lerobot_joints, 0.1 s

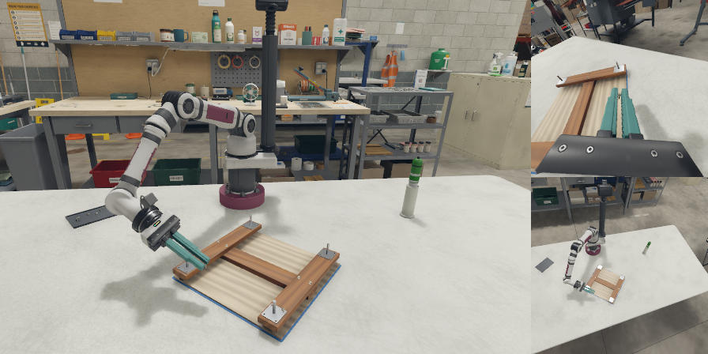R joints 38 65 75 45 89 38, 508 -119 858, 51 76 -40, 68 -64 -35, 6. Camera 1093 -66 1278, -92 13 -36, 13 99 2
{"j1.pos": 38.4, "j2.pos": 65.2, "j3.pos": 74.5, "j4.pos": 44.6, "j5.pos": 89.5, "j6.pos": 37.8, "grip.pos": 7}

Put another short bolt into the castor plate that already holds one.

{"j1.pos": 33.2, "j2.pos": 69.2, "j3.pos": 69.7, "j4.pos": 50.4, "j5.pos": 89.8, "j6.pos": 31.8, "grip.pos": 0}
